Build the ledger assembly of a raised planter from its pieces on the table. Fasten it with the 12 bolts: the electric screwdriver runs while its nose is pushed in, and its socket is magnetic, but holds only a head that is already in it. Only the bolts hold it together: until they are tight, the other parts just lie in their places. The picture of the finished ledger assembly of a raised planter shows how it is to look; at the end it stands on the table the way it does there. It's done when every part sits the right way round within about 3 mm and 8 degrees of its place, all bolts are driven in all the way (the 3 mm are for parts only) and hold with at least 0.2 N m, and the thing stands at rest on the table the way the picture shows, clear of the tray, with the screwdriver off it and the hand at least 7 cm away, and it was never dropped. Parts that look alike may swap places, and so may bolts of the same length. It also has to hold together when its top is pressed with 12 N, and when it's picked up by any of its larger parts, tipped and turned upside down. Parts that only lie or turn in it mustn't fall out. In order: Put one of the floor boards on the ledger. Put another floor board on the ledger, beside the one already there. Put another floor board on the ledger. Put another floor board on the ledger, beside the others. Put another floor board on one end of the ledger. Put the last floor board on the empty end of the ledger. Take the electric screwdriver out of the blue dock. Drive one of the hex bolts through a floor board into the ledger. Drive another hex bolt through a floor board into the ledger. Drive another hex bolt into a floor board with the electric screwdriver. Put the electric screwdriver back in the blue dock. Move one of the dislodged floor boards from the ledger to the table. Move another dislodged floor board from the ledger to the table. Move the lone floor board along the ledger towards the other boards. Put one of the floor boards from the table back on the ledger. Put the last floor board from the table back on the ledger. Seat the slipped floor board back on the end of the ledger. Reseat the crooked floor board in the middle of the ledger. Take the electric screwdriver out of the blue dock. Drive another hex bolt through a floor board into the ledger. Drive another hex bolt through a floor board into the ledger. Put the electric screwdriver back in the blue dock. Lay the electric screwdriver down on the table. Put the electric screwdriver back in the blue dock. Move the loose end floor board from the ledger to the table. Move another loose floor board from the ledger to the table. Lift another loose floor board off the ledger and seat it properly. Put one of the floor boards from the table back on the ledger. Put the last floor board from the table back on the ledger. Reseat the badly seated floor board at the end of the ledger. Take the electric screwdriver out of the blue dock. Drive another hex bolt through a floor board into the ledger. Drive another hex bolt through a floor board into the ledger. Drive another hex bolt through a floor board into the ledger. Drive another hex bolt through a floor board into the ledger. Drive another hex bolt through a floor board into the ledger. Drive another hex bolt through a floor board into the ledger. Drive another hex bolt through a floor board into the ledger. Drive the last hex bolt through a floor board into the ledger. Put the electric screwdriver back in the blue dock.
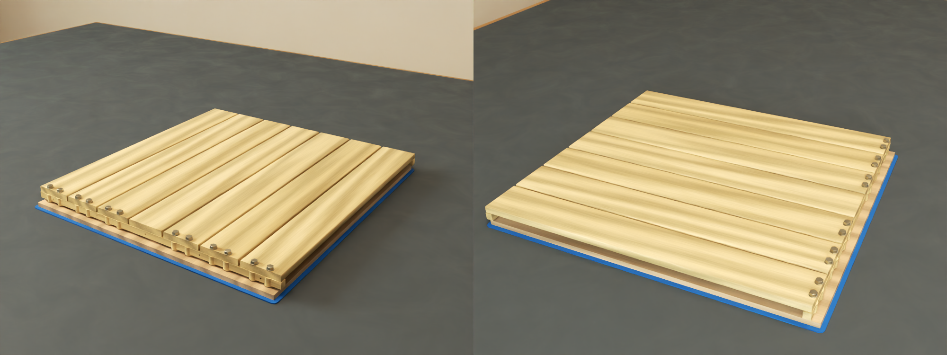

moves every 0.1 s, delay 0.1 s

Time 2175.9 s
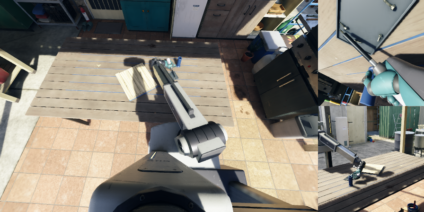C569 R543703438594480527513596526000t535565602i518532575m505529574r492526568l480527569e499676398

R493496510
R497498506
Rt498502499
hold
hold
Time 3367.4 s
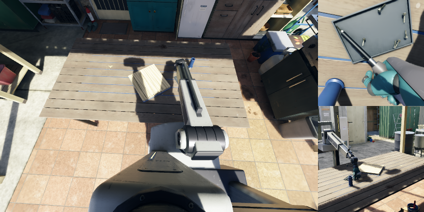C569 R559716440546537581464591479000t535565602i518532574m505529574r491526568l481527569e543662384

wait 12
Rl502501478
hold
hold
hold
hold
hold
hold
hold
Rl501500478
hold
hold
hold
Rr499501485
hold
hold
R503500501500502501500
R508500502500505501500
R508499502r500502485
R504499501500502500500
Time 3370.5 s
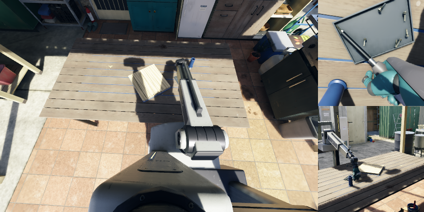C569 R561715440550537578463591480000t535565602i518532574m505529574r491526568l481527569e544662385

hold
Rl502501478
hold
hold
hold
R500500500500500501500
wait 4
Rl501500478
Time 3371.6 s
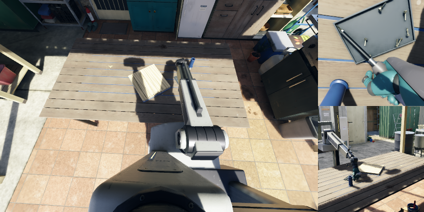C569 R561715440550537578463591481000t535565602i518532574m505529574r492526568l481527569e544662385

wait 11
Rl502501478
hold
hold
hold
hold
hold
hold
hold
Rl501500478
hold
hold
hold
R499500502
R499501503500501500500
R502501503500504500500
R505500502500506501500
R505500500500505501500
R504500498
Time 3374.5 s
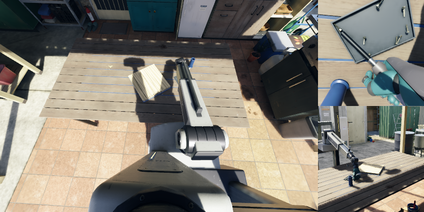C569 R562716441555537575462591483000t535565602i518532574m505529574r492526568l481527569e543662387

R503500497
R503500498
Rr500502486l502501478
hold
hold
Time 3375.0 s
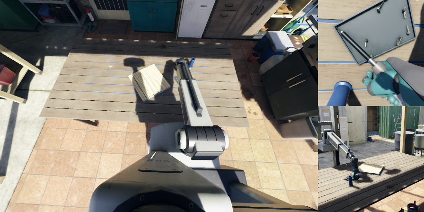C569 R563716440555537574462591483000t535565601i518532574m505529574r492526568l481527569e543662386

Rt498503499
hold
hold
hold
Rt499503498l501500478
hold
Rr499502486
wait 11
Rt499502499
hold
hold
Rr500502486l502501478
hold
hold
hold
hold
hold
hold
Rl501500478
hold
hold
Rt499502498
hold
hold
hold
Rt499502499
hold
hold
hold
R501500500
R503500500501501501500t499502500
R505500499502502500500
R505498499504504496500r499502486
R504497500507505493500l502501478
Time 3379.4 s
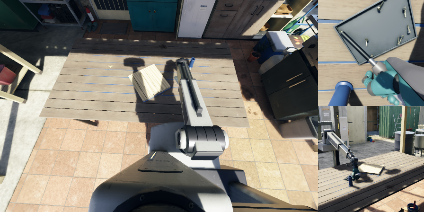C569 R564715440558535574462591486000t535565602i518532574m505529574r492526568l480527569e543663386

R503496500509504492500
R503495499510504492500t499503498
R503495498510504492500
R503496498509504493500
R502497499
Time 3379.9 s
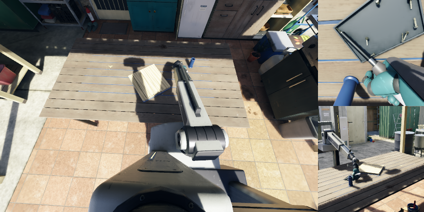C569 R566712440568514572476597503000t535565602i518532574m505529574r491526568l481527569e537668382

hold
R501500499501500500500r500502486
hold
Rl501500478
hold
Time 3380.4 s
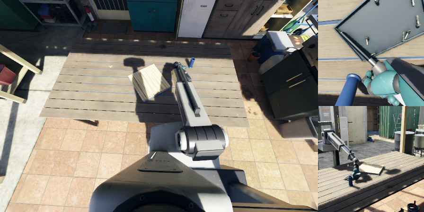C569 R566711440569511571479597506000t535565602i518532574m505529574r491526568l480527569e536668382

hold
Rt499503498
hold
Rl502501478
Rr500502486
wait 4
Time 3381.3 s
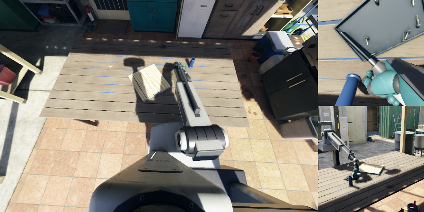C569 R566711440569511571479597506000t535565602i518532574m505529574r492526568l481527569e536668382

hold
hold
hold
hold
hold
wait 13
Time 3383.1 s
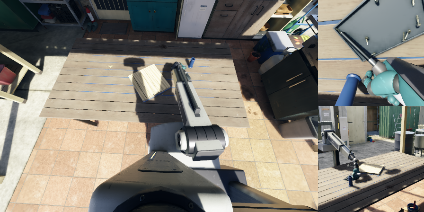C569 R566711440569511571479597506000t535565602i518532574m505529574r492526568l481527569e536668382

hold
hold
hold
hold
hold
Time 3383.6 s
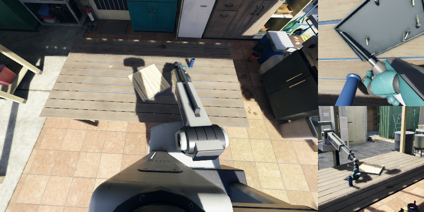C569 R566711440569511571479597506000t535565602i518532574m505529574r492526568l481527569e536668382

hold
Rr501502485
hold
hold
Rt498503499l501500478
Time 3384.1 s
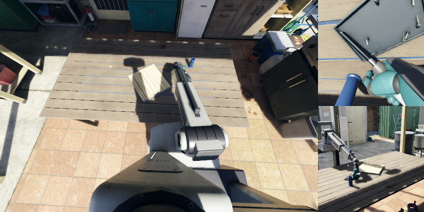C569 R566711440569511571479597506000t535565602i518532574m505529574r492526568l481527569e536668382

R500500499500499501500r500502485
R498499498500497500500
R499498498503498498500
R502497498506502495500t499503498r499502485
R503496498508504493500
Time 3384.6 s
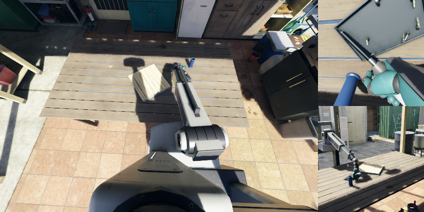C569 R566710439569505572482598510000t535565602i518532574m505529574r492526568l480527569e535670380

R502495498509504492500l502501478
R502494497510504492500
R502495497510505492500
R502497498507504494500
hold
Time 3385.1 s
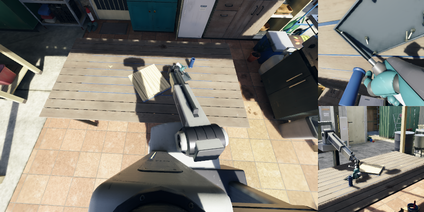C569 R566707438575485565497596526000t535566602i518532574m505529574r491526568l481527569e530676379

Rt499502498
R501500500
hold
Rt499502499
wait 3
Rl501500478
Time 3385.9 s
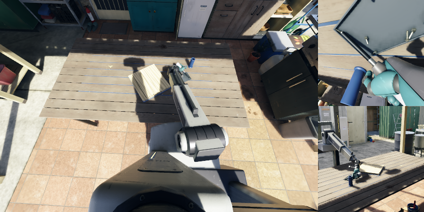C569 R566707438575484565498596527000t535566601i518532574m505529574r491526568l481527569e530676379

hold
hold
Rr500502486
Rt499502500
Rl502501478
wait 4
Rt499503498
hold
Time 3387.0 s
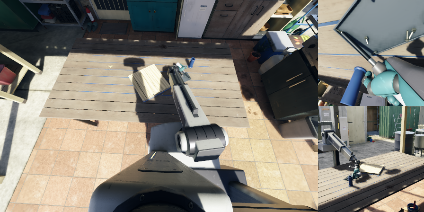C569 R566707438575484565498596527000t535565602i518532574m505529574r492526568l481527569e530676379

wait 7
Rt498503498
hold
hold
Rl501500478
hold
hold
hold
R501500500500499500500t499502498
hold
R501499500502500498500l502501478
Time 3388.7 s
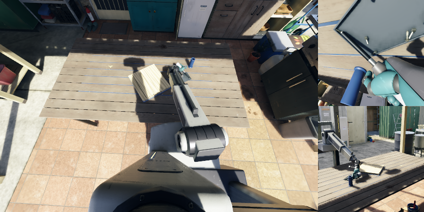C569 R566707438574483565498596527000t535566601i518532574m505529574r492526568l480527569e530676379

R501497499505502495500
R501496498508503493500
R501495497509504492500
R501495497509504492500
R501496498509504492500
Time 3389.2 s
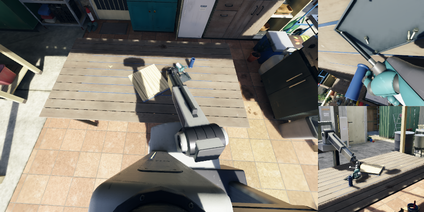C569 R566704436575466556512591539000t535566601i518532574m505529574r492526568l481527569e526683379

R501497498507503494500t499502500r500501486
R501498499504501497500
hold
R501500500500500500500
hold
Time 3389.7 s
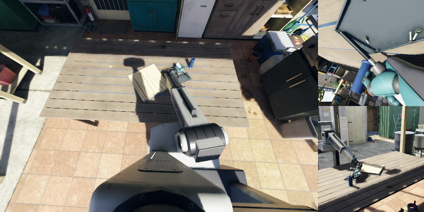C569 R566703435575458551519588544000t535565602i518532574m505529574r492526568l481527569e525686379

Rl501500478
hold
Rr499501486
Rt499502498
hold
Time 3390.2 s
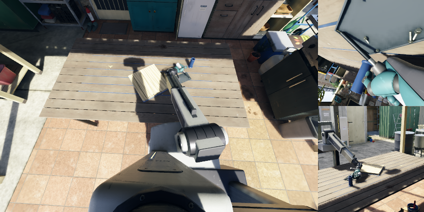C569 R566703435575458551519588544000t535565601i518532574m505529574r491526568l480527569e525686379

hold
Rt499502499l502501478
hold
hold
hold
Rr500502486
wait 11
Rl501500478
hold
Rt499503499
hold
hold
hold
Rl502501478
hold
hold
hold
hold
hold
hold
hold
hold
hold
R499500500499497501500
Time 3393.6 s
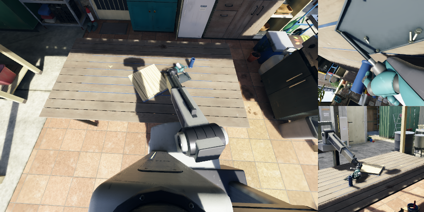C569 R566703435575458551519588544000t535565602i518532574m505529574r492526568l481527569e525686379

R496501499497492503500
R496501498497491504500t499502498
R499500498498495502500
R501499499l501500478
R502499500
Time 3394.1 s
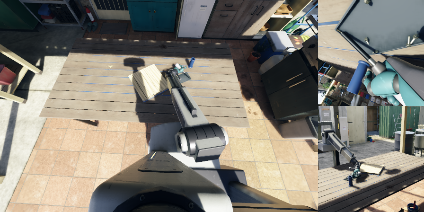C569 R564704435571462559512590543000t535566601i518532574m505529574r492526568l481527569e526684375

R503498500
R502498499
R502498499
R502498499t499502500
R502498500l502501478
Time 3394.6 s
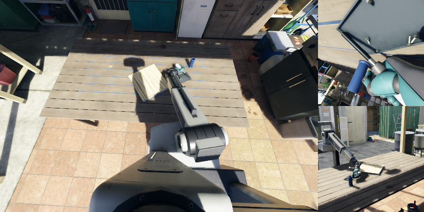C569 R565703435571462559512590543000t535566601i518532574m505529574r492526568l480527569e527683374

hold
Rt499502499
hold
hold
hold
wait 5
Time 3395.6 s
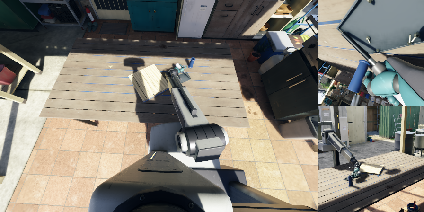C569 R565703435571462559512589543000t535565602i518532574m505529574r492526568l481527569e527683374

hold
R501498500
R499497501
R496496502
R494496502
R494495502
R493495501
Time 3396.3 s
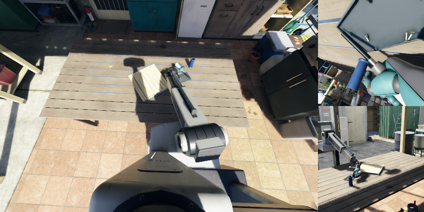C569 R562701435571462559512590543000t535565602i518532574m505529574r492526568l481527569e524682375

R491497500
R489498499
R487499499
R489499500
R495499501l501500478
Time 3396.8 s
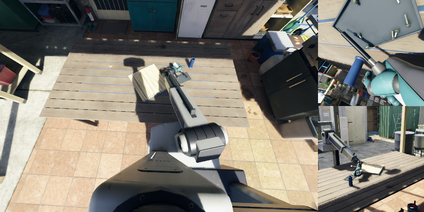C569 R556700435571462560512590543000t535565602i518532574m505529574r492526568l481527569e519681375

hold
Rr500501486
R501500500
hold
hold
Rt498501498
Rl502501478
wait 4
Rt499502500
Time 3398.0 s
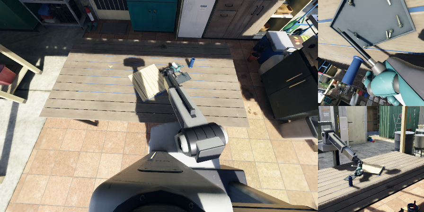C569 R556700435571462559512590543000t535565601i518532574m505529574r492526568l481527569e519681375

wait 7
Rl501500478
Rt499502499r499501486
hold
hold
hold
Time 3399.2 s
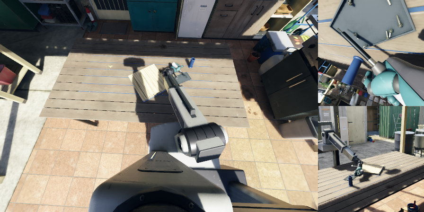C569 R556700435571462559512590543000t535565602i518532574m505529574r491526568l480527569e519681375

hold
Rr500502486
Rt500502499
hold
Rl502501478
hold
Rt499502499
hold
hold
hold
hold
hold
hold
Rt498502499
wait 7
Rl501500478
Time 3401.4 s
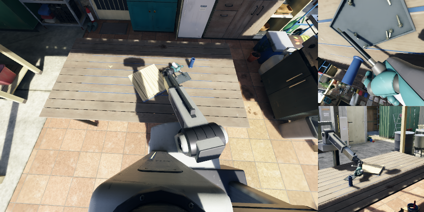C569 R556700435571462559512590543000t535565602i518532574m505529574r492526568l481527569e519681375

hold
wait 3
Rt499503499
hold
hold
hold
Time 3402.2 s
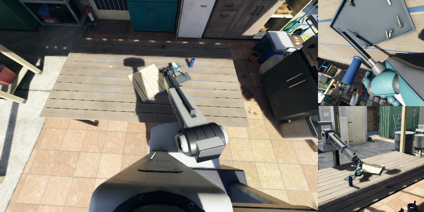C569 R556700435571462559512590543000t535565602i518532574m505529574r492526568l481527569e519681375

hold
R500493499502501503500l502501478
R499485498504503506500
R495480495506506509500
R490478491508508511500t499502498
R486479486509509512500
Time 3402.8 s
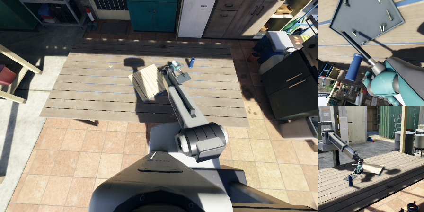C569 R553692432579466550506586550000t535565602i518532574m505529574r492526568l481527569e515673374

R485480483510510513500
R483483480510510513500r499501486
R482484478510510513500
R482486475510509512500
R482488473510510513500
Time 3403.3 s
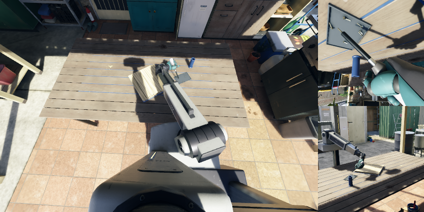C569 R544684420593479530496576565000t535566601i518532574m505529574r491526568l481527569e505661368

R482490471509510513500
R482491470509510512500
R482493469510510512500
R482496469510510513500
R483499468510510513500l501500479
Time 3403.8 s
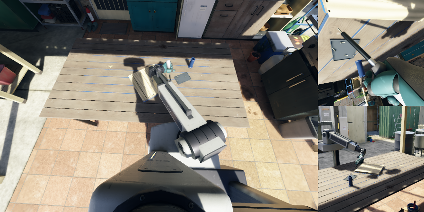C569 R534681402599498511493561579000t535566601i518532574m505529574r491526568l481527569e497653356

R485501468510510513500
R486503468510510513500r500502486
R487505468509510512500
R490507469509510512500t499502500
R494508472508509512500
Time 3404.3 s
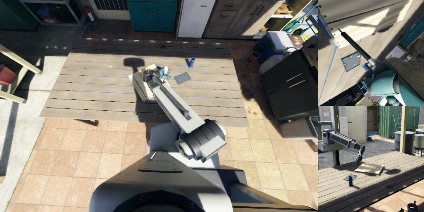C569 R526683384598520495495544590000t535565602i518532574m505529574r492526568l481527569e492649343

R497508478507507510500
R500508484505506507500
R501506491503504504500l502501478
R501502497501501502500t498502498
R500500501
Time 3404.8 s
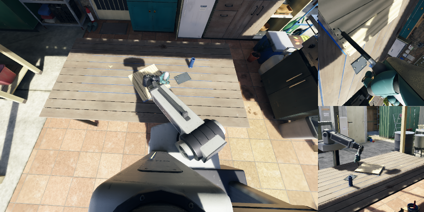C569 R525687376595531490498536593000t536565602i518532574m505529574r492526568l481527569e493649337

hold
R501500501
Rt499502499
hold
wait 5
R501501499
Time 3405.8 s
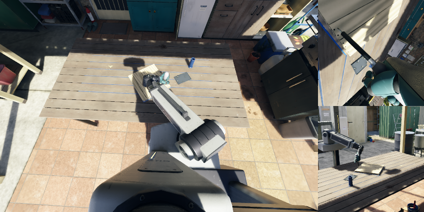C569 R525687376595531490498536593000t535565602i518532574m505529574r492526568l481527569e493650337

R501503497499501501500
R501504497l501500479
R501503499
R501502501
R501502502
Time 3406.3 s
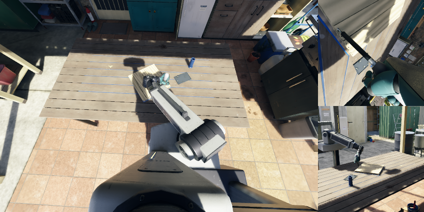C569 R525689375594531489499537593000t535565602i518532574m505529574r492526568l481527569e493651337

hold
R501501501
R502501501
R502501502
R501501502500500501500
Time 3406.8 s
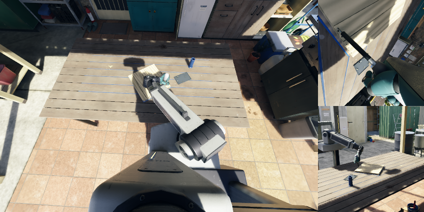C569 R526690375594531489499537593000t535565602i518532574m505529574r492526568l481527569e493651337

hold
R501500501l502501478
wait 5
Rt499503499
R501499501
R501498501
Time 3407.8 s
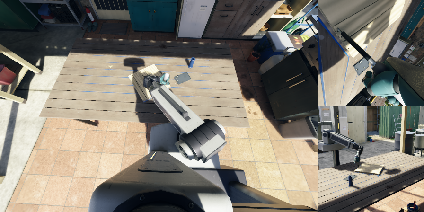C569 R526690376594532489499537593000t535565602i518532574m505529574r492526568l481527569e493651337

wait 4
Rl501500479
hold
Rt499502498
hold
hold
hold
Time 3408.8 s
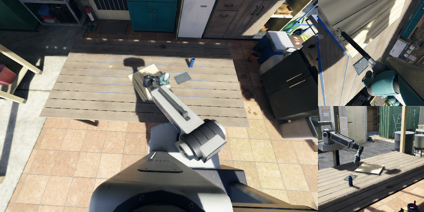C569 R526690376594531489499537593000t535566601i518532574m505529574r492526568l481527569e493651337

Rt499502499
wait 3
R502500500l502501478
R504500499t499502500
R505500499
Rr499501486
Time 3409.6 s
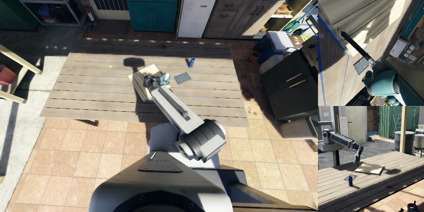C569 R527690375594532489499537593000t535565602i518532574m505529574r492526568l481527569e494651337

R501501501
hold
R501501501
Rt499503498
R502501501r500501486
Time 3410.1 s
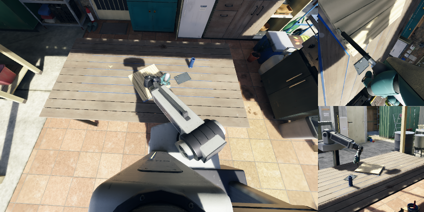C569 R527690375594532489499537593000t536565603i518532574m505529574r491526568l481527569e494651337

hold
R502501501
R502501502
R500499500502500498500l501500479
R494495496505500492500
